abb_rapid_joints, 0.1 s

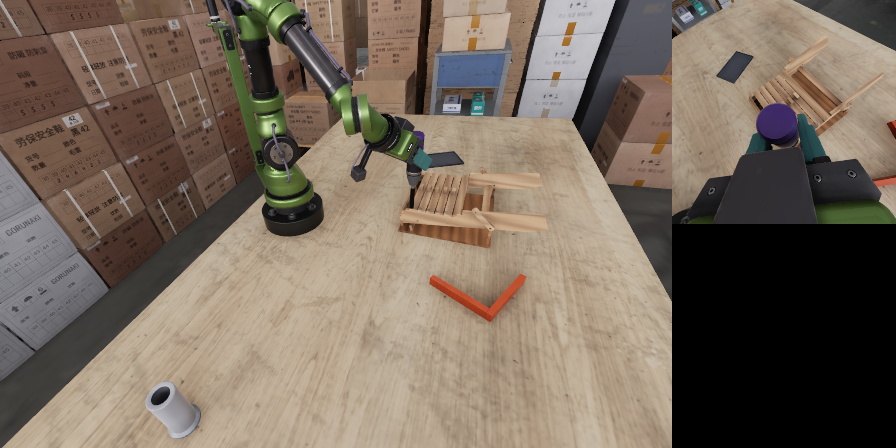R joints 8 -3 -60 134 40 67 -139, 254 -207 193, 73 19 -65, 24 -97 -1, 38. Camera -134 -724 504, 27 76 -60, 91 -40 -10
MoveAbsJ [8.0,-2.9,-60.1,134.4,40.4,67.3,-138.5], vmax, fine, tool0;
g_MoveTo 38.4;

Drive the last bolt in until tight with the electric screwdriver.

MoveAbsJ [7.6,-1.6,-59.5,132.3,38.0,68.4,-135.2], vmax, fine, tool0;
g_MoveTo 0.4;
